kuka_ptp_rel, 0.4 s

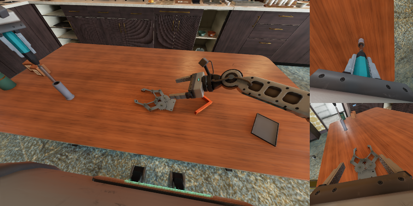R joints 66 48 -82 101 -66 32 -49, 476 -37 904, 20 85 -49, 97 -23 -1, 103. L joints 108 62 -93 44 -94 105 -136, 458 585 1040, -1 0 -100, -89 46 1, 30. Torso joints 375. Base. Head 8 52. Camera 115 10 1241, 61 8 -79, 14 -99 0

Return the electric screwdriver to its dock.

L: PTP_REL {A1 -3.42, A2 2.09, A3 0.11, A4 3.14, A5 1.17, A6 -3.19, A7 1.34}
L: GRIP(20.1)
